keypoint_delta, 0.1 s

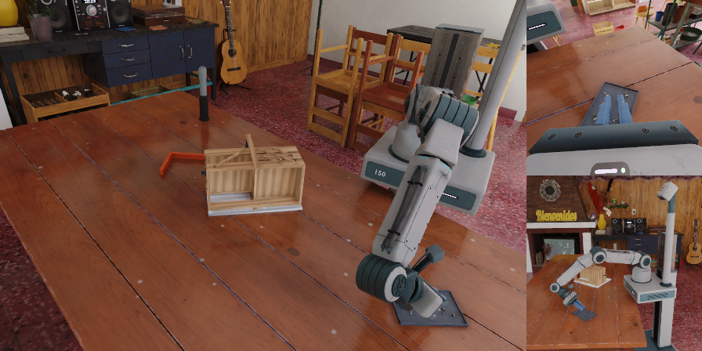R 398 622 556, 75 57 34, 42 0 -91, 11. Base. Camera 679, 2 52 85, 100 -4 0

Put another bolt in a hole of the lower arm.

R514512478499501500499501500 B500500500
